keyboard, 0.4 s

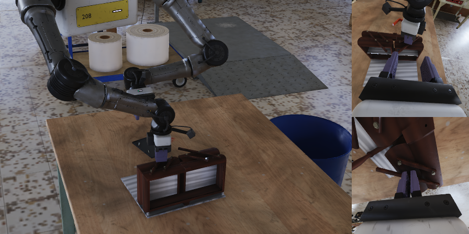R -28 991 1595, 0 100 0, 18 0 -98, 6. L -87 901 1747, 32 36 -88, -94 1 -34, 54. Base. Camera 1174, 1 46 89, 100 -2 0

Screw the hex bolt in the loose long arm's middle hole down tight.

R> a1 s5 e41 x6
